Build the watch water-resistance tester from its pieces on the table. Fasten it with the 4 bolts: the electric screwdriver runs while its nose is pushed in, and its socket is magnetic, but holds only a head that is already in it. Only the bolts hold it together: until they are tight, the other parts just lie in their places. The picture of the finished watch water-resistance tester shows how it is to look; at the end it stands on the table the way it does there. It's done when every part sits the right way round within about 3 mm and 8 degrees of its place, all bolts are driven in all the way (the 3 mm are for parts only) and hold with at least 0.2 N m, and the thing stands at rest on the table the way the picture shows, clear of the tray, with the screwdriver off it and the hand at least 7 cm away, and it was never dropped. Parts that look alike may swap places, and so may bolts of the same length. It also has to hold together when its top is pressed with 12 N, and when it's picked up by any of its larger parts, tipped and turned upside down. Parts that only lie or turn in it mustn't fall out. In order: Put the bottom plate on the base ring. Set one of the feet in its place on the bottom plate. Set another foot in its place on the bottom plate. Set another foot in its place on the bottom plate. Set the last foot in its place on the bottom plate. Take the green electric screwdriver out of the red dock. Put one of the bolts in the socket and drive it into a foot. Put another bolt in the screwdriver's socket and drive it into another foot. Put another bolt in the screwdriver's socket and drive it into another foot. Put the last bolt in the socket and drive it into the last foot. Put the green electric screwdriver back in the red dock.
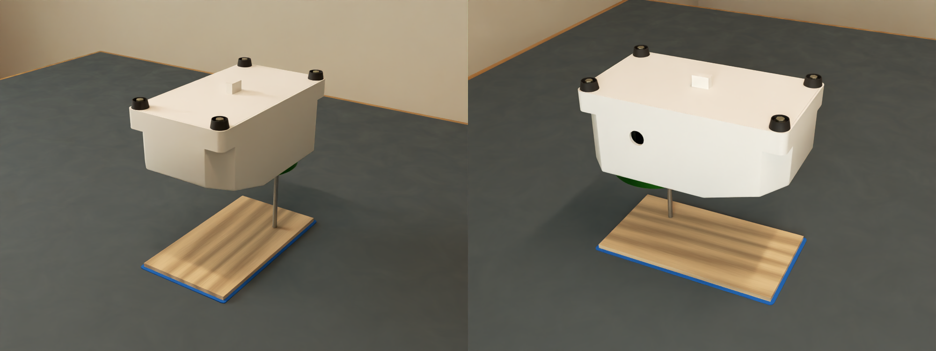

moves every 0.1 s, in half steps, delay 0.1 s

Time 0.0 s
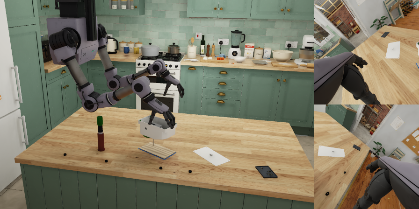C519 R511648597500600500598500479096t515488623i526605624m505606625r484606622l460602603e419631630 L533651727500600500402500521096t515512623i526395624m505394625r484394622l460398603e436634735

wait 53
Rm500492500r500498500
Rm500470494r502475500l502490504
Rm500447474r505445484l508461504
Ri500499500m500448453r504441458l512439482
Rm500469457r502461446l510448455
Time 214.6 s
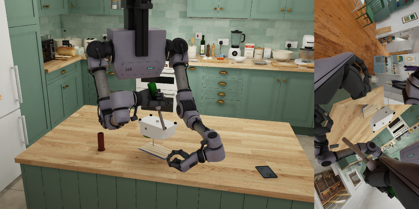C519 R520601554598483494512538592000t533578594i526610622m505536569r489531566l475527567e447641594 L519671555413492548543441568000t516461608i521449609m505455562r488457556l472460551e545638622

B491505508
B491505509
B491505509
L499500498498500501500t501495498 B490506509
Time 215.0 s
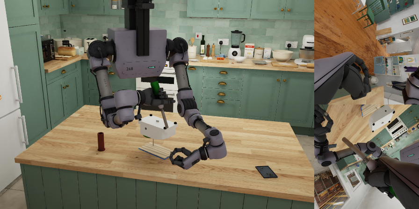C519 R523601560598483497510538592000t533578594i526610622m505536569r489531566l475527567e450641598 L522671560411492546541441569000t516461608i521449609m505455562r488457556l472460551e546638628

L501500502 B491506508
B491505508
B492504507
B492504507
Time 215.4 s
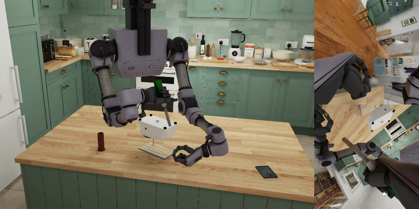C519 R526601565598483499507538592000t533578594i526610622m505536569r489531566l475527567e452641602 L526671566410492544540441571000t515461608i521449609m505455562r488457556l472460551e548638634

B493504506
B494504506
B495503505
B496502504
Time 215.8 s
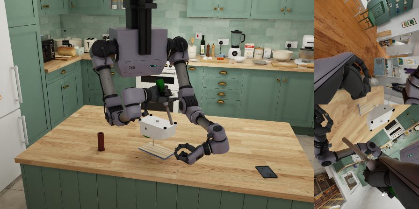C519 R528601570598483501506538592000t533578594i526610622m505536569r489531566l475527567e454641605 L528671570410492542538441571000t515461608i521449609m505455562r488457556l472460551e549638639

B496502503
Rm500507488 Li500506495
hold
B499500501
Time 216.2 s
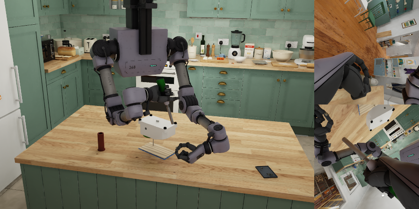C519 R529601571598483502505538592000t533578594i526610622m505536568r489531566l475527567e454641606 L529671572409492541538441571000t515461608i521449609m505455562r488457556l472460551e550638641

Rm500507489 Lt502498500i500504497m500501501 B498501502
R500500500500500500500 Lm500501502r500501502l500501501 B500500500
Lm500501503l500501502
Lm500501503r500501503
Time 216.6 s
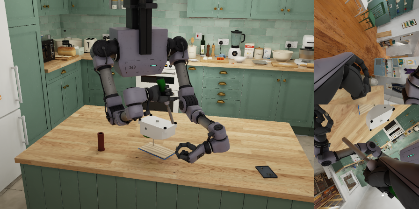C519 R529602572598482502505538592000t533578594i526610622m505536568r489531566l475527567e455641607 L529671573409492541538441571000t516461608i521449609m505456564r488458557l472460552e550638642

R500498500 Ll500500502
hold
Lt501497499m500500501
hold
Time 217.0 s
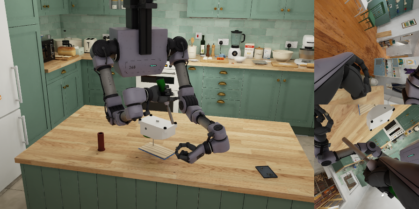C519 R529601571598482502505538592000t533578594i526610622m505536568r489531566l475527567e454641607 L529671572409492541538441572000t516461608i521449609m505456566r488458559l473461554e550638641

hold
R500500500
hold
R500500500500500500500
hold
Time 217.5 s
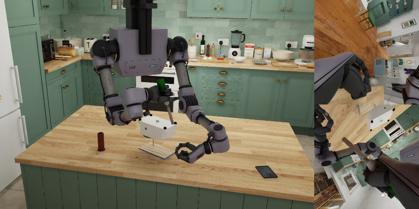C519 R529601571598482502505538592000t533578594i526610622m505536568r490531566l475527567e454641607 L529671572409492541538441572000t516461608i521449609m505456567r488458559l472461554e550638641

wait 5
Rr499509482
hold
B502499499
hold
B503499498
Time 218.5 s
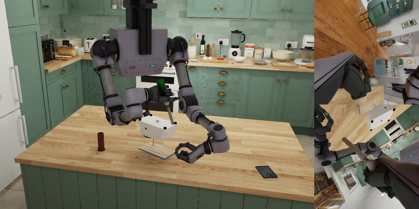C519 R529602571598482502506538592000t533578594i526610622m505536568r490531566l475527567e454641607 L529671572409492542538441571000t516461608i521449609m505456567r488458559l472461554e550638641

Rm500507490 B502499498
B502499498
B502498497
B503498497
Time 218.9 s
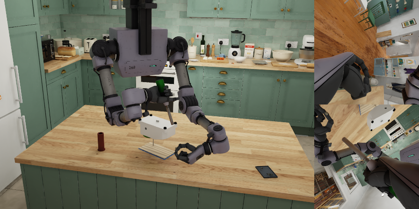C519 R528601570598482501506538592000t533578594i526610622m505536569r490531566l475527567e454641606 L528671570410492542538441571000t516461608i521449609m505456567r488458559l472461554e549638640

B503498497
B503498497
B503498497
B504498497
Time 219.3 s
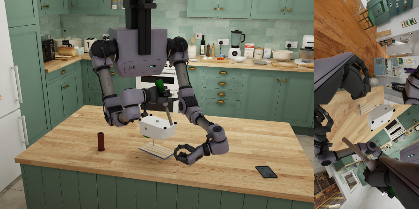C519 R527601568598482500507538592000t533578594i526610622m505536569r490531566l475527567e453641604 L527671568410492543539441571000t516461608i521449609m505456567r488458559l472461554e549638638

B504498497
Rr499509483 B504498497
B504498496
B504498496
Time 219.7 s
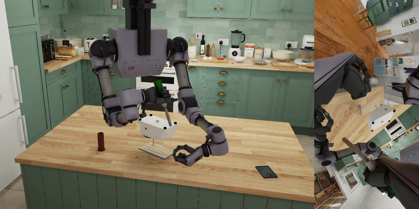C519 R526601565598482499508538592000t533578594i526610622m505536569r489531566l475527567e452641603 L526671566410492544540441571000t516461608i521449609m505456567r488458559l472461554e548638635

B504498496
L499500498 B504497496
B505497496
L499500498502500499500 B505496496
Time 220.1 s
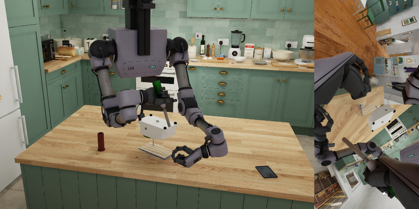C519 R524601563598482498509538592000t533578594i526610622m505536569r489531566l475527567e451641601 L524671563411492545541441570000t516461608i521449609m505456567r488458559l472461554e548638632

B505497496
B505497496
L501500502 B505497495
B504497495
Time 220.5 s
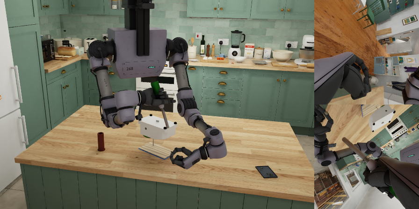C519 R523601560598482497510538592000t533578594i526610622m505536569r489531566l475527567e450641599 L522671560411492546541441569000t516461608i521449609m505456567r488458559l472461554e547638629

B504498495
B504498496
B498501502
hold
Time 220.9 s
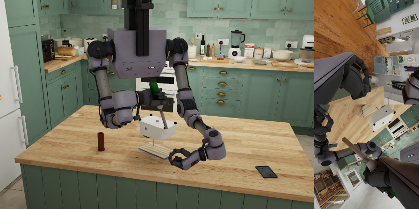C519 R521601557598482496511538592000t533578594i526610622m505536569r489531566l475527567e449641597 L521671558412492547542441569000t516461608i521449609m505456567r488458559l472461554e546638626

hold
hold
hold
Rm500507489
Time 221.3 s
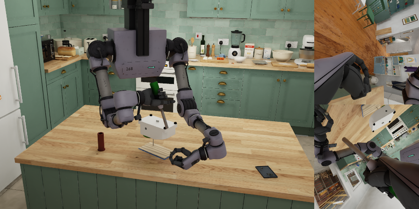C519 R522601559598482496511538592000t533578594i526610622m505536569r489531566l475527567e449641598 L521671559412492546541441569000t516461608i521449609m505456567r488458559l472461554e546638628

hold
hold
hold
hold
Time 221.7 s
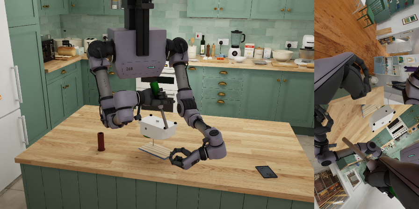C519 R522601559598482496511538592000t533578594i526610622m505536569r489531566l475527567e449641598 L521671559412492546541441569000t516461608i521449609m505456567r488458559l472461554e546638627

hold
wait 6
B499501502
B497502503
B496503504
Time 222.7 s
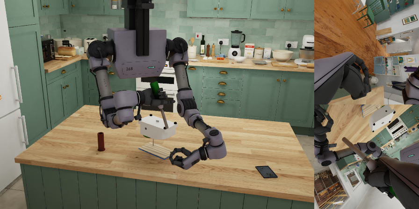C519 R522601559598482497510538592000t533578594i526610622m505536569r489531566l475527567e449641598 L522671560412492546541441569000t516461608i521449609m505456567r488458559l472461554e546638628

B495503504
B494503505
B493504506
B492505507
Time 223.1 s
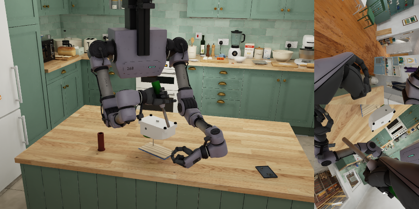C519 R524601563598482498509538592000t533578594i526610622m505536569r489531566l475527567e451641601 L524671563411492545540441570000t516461608i521449609m505456567r488458559l472461554e547638632

B492505508
L500500500 B491505508
B491505508
B491506508
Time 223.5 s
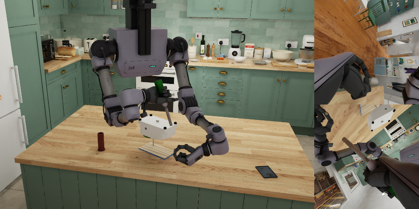C519 R527601568598482501507538592000t533578594i526610622m505536569r489531566l475527567e453641605 L527671569410492543538441571000t516461608i521449609m505456567r488458559l472461554e549638638

B491506509
B491506509
B491505508
B491505508
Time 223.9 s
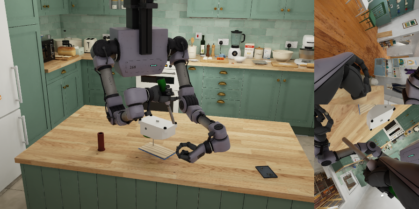C519 R530601573598482503505538592000t533578594i526610622m505536569r489531566l475527567e455641608 L530671574409492541537441571000t516461608i521449609m505456567r488458559l472461554e550638643

B492505507
B493505507
B494504506
B494503505
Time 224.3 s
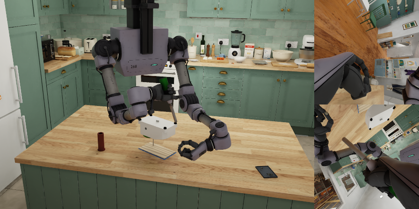C519 R533601578598482505503538592000t533578594i526610622m505536569r489531566l475527567e457641611 L533671579408492539535440572000t516461608i521449609m505456567r488458559l472461554e551638648

B495503504
B496503503
B497502503
hold
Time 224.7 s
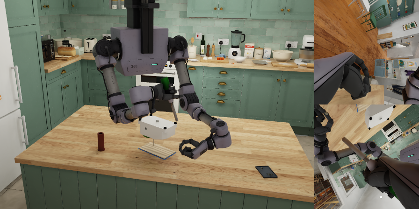C519 R534601581598482506502538592000t533578594i526610622m505536569r489531566l475527567e458641613 L534671582408492538535441573000t516461608i521449609m505456567r488458559l472461554e552638652

hold
B499501501
B497502503
B495503504
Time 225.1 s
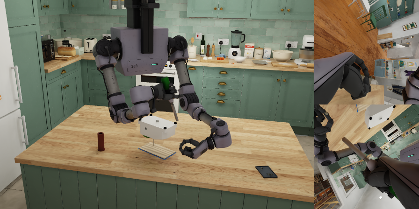C519 R535601582598482506501538592000t533578594i526610622m505536569r490531566l475527567e458641614 L534671582408492537534441573000t516461608i521449609m505456567r488458559l472461554e552638652

B494504506
B493505507
B492505507
B491505508
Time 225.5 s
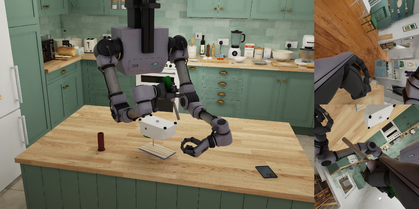C519 R537601586598482508500538592000t533578594i526610622m505536569r489531566l475527567e460641616 L537671586407492536533441573000t516461608i521449609m505456567r488458559l472461554e553638656

B491505508
B491505508
B492505507
B494504506
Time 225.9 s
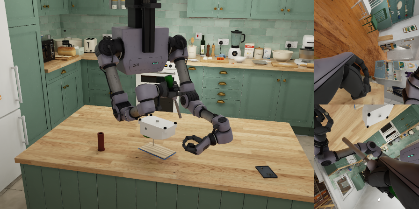C519 R539601592598482510497538592000t533578594i526610622m505536569r489531566l475527567e462641620 L539671592406492533531441574000t516461608i521449609m505456567r488458559l472461554e554638662

B495503504
B497502503
hold
B499501501
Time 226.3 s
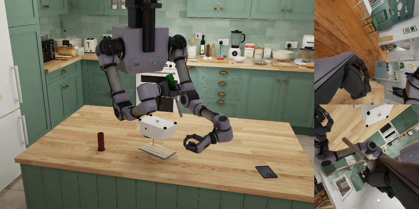C519 R541602595598482511496538592000t533578594i526610622m505536569r490531566l475527567e463641623 L540671595406492532530440574000t516461608i521449609m505456567r488458559l472461554e554638666

hold
B498502502
B497503503
B497504505
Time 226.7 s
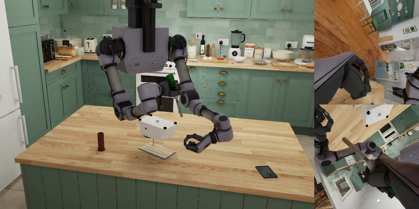C519 R541601596598482512496538592000t533578594i526610622m505536569r489531566l475527567e463641623 L541671596406492532530441575000t516461608i521449609m505456567r488458559l472461554e554638667

B496505505
B495506506
B494507507
B494507508
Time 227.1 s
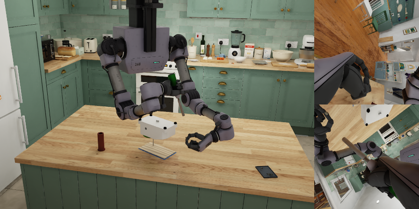C519 R544601599597482513495538592000t533578594i526610622m505536569r489531566l475527567e465641625 L543671599405492530529441575000t516461608i521449609m505456567r488458559l472461554e556638670

B494507508
B493508508
B493508508
B493508508
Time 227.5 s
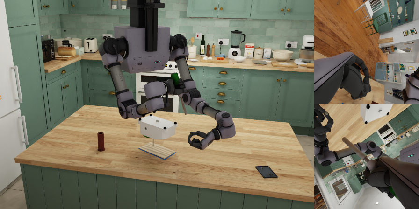C519 R547601605597482516492538592000t533578594i526610622m505536569r489531566l475527567e468641629 L547671605404492528527441576000t516461608i521449609m505456567r488458559l472461554e558638676

B493508509
B493508509
B493508508
Rr499509482 B494508507
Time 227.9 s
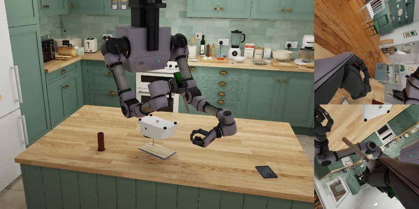C519 R551601611597482518490538592000t533578594i526610622m505536569r489531566l475527567e471641633 L551671611404492526525441576000t516461608i521449609m505456567r488458559l472461554e559638682

B494507507
B495506507
B495505506
B496505505
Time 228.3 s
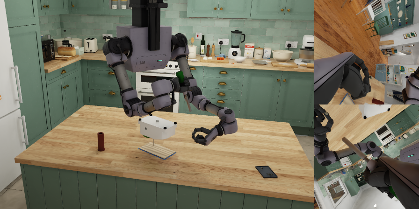C519 R554601616596482520488538592000t533578594i526610622m505536569r490531566l475527567e474641636 L553671616403492524524441577000t516461608i521449609m505456567r488458559l472461554e561638688

B497504504
B498503503
B498502502
hold
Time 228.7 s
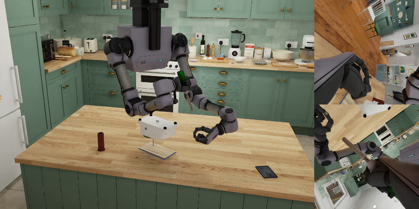C519 R555601618596482521487538591000t533578594i526610622m505536569r490531566l475527567e475641638 L555671619403492523523441577000t516461608i521449609m505456567r488458559l472461554e562638691

B495505506
B488514515
B482522522
B482521521
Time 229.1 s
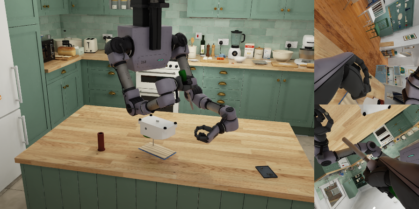C519 R559601624595482524485539591000t533578594i526610622m505536569r490531566l475527567e477641641 L558671624402492520521441578000t516461608i521449609m505456567r488458559l472461554e563638695

B490511511
hold
Rr499509483 Li500504498
hold
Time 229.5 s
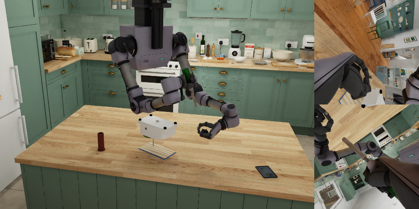C519 R563601633595482526482538591000t533578594i526610622m505536569r490531566l475527567e482641648 L562671633402492517518441578000t516461608i521449609m505456567r488458559l472461554e565638706

hold
hold
hold
hold
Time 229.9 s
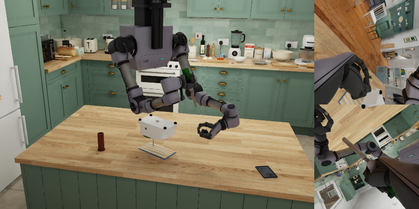C519 R563601632595482526482538591000t533578594i526610622m505536569r489531566l475527567e481641648 L562671633402492517518441578000t516461608i521449609m505456567r488458559l472461554e565638705

hold
hold
R500500500500500500500
Rm500507490
hold
